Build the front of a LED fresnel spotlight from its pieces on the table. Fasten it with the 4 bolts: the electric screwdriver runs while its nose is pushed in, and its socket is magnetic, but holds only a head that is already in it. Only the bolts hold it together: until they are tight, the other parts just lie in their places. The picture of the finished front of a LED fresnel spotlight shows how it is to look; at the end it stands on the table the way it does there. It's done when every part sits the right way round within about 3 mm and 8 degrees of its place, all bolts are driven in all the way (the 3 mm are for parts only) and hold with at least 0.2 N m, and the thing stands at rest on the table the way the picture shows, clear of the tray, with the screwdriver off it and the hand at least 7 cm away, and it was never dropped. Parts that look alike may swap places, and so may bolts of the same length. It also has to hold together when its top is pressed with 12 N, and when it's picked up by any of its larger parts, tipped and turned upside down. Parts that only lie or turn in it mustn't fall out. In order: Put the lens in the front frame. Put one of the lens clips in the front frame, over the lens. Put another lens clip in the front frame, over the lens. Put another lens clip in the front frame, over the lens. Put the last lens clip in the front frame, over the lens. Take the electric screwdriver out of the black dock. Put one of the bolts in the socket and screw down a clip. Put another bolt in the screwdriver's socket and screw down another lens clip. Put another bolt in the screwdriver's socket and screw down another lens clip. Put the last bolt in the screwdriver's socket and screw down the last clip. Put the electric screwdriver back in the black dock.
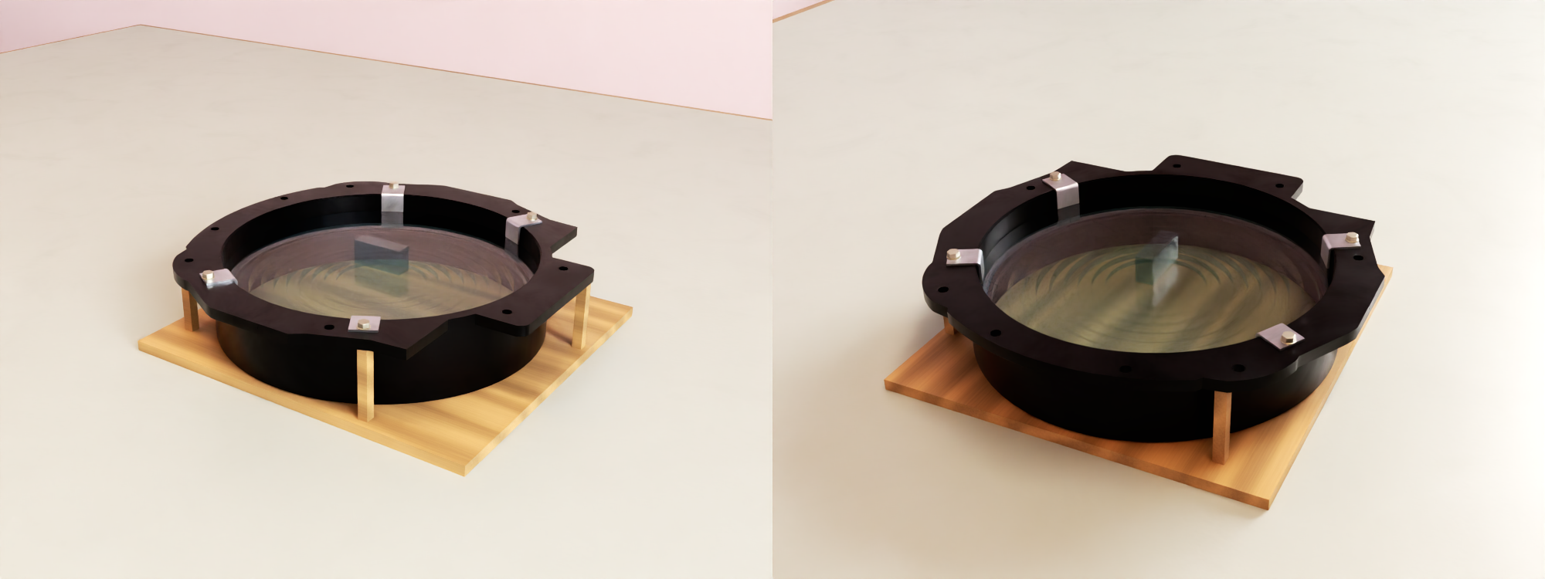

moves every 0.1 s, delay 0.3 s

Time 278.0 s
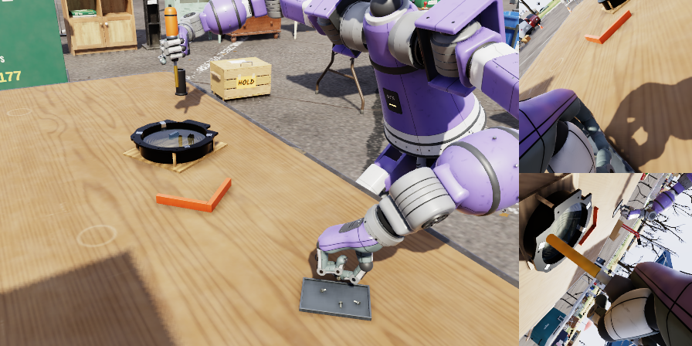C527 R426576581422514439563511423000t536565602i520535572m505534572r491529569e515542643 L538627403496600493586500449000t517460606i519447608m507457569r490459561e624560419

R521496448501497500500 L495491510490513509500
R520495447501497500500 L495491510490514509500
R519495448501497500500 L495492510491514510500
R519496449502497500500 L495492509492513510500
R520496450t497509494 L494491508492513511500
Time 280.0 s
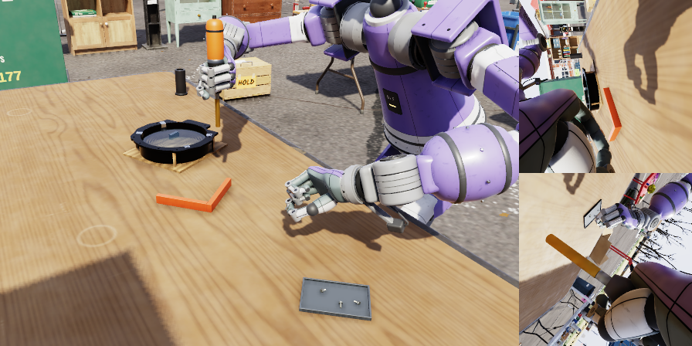C527 R469568477433515427574518435000t536565602i520536572m505533571r491529568e483567602 L514611430415552492509500400000t517460606i519447608m507457569r490459561e626563420

R519494448 L477500525501513513500e475540512
R520496449501498500500 L478499521502511512500e474536513
R521495452501498500500i499507483 L482498517502508509500e478529513
R519496456502498500500t498508495 L488499512501505506500
R514496466501498500500r500511481 L494499506500503503500
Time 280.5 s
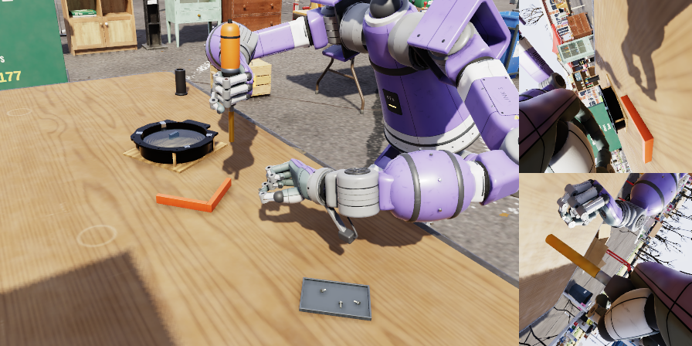C527 R481566448436515425577520439000t536566602i520536572m505533571r491529568e480571567 L500609445405528516484501401000t517460606i519447608m507457569r490459561e612584424

R510497476e505494476
R505499488501499500500m500509484
R502499495
hold
Rr499511482
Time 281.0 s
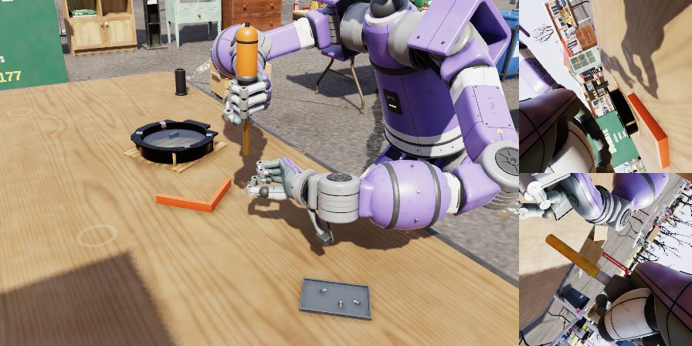C527 R488564432438516423578521441000t536565602i520536572m505533571r491529568e483570552 L497609448405523521478500402000t517460606i519447608m507457569r490459561e608589426

Ri499507482
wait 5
Rm501509485
hold
hold
hold
hold
Rm500509485
R501502502 L499499500e499505502
R502507505 L498498499
R503518508r499511483 L498499499
R503527510e503519512
R502530508 L500500500
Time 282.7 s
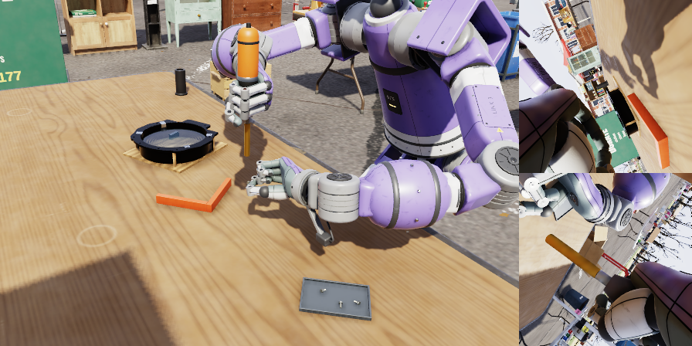C527 R488565432438516423578521442000t536565602i520536572m506533572r491529568e483569551 L497608448405523521478500402000t517460606i519447608m507457569r490459561e607589427

R501523505
R501512501e502506503
R500504500
Ri499507481
Rt498507495 L500499500
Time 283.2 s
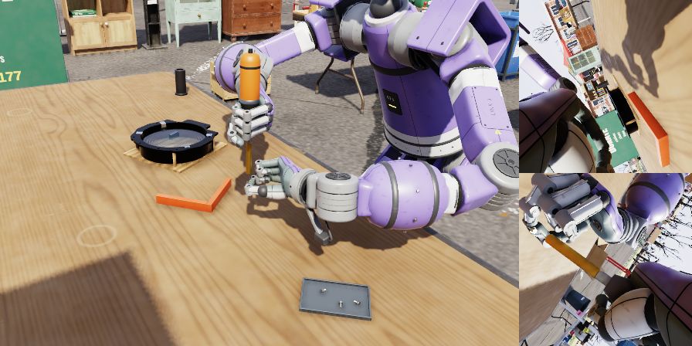C527 R489577436438516423578521442000t536565602i520536572m506533572r491529568e485578556 L496608448405523521478501402000t517460606i519447608m507457569r490459561e607590427

L500499500
hold
hold
Rm500510485
hold
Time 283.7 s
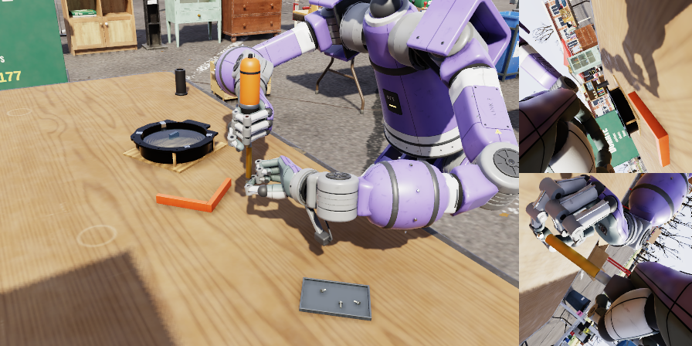C527 R489578436438516423578521442000t536565602i520536572m505533572r491529568e485579556 L496608448405523521478501402000t517460606i519447608m507457569r490459561e607589427

Rt498507496
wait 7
Rm499509485
hold
hold
hold
Rm500509485
hold
L500500501500499500500e502504503
L500500501500497500500
L501500501501493501500e510508505
L501500501501489501500e515511507
Rm501509485 L502500501501486501500e519512509
L501499501500484502500
Ri499506480 L501500501500484502500
